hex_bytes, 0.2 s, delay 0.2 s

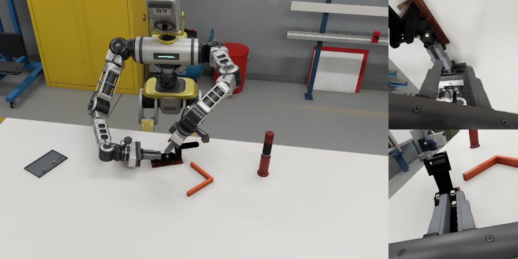R -128 1003 1195, 97 18 15, 15 0 -99, 11. L -72 907 1127, -46 87 20, -40 0 -92, 32. Base. Camera 1055, 1 59 81, 100 -2 0

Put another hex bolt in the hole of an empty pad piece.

82E7FB7DD800800800CA5800800800800800800B5E800800800
